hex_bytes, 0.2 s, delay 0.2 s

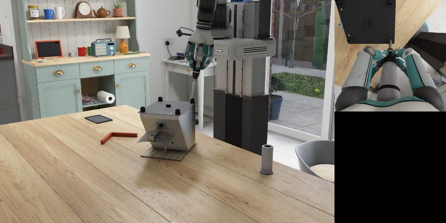R 120 221 1645, -15 99 5, 95 13 28, 25, tips 0 -21 146, 19 -7 147, 12 16 146, -12 16 147, -20 -7 147. Base. Camera 571, -1 24 97, 100 2 0

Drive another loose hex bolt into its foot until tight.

7FE80280D800800800F03800800800800800800800800800800800800800800800800800800
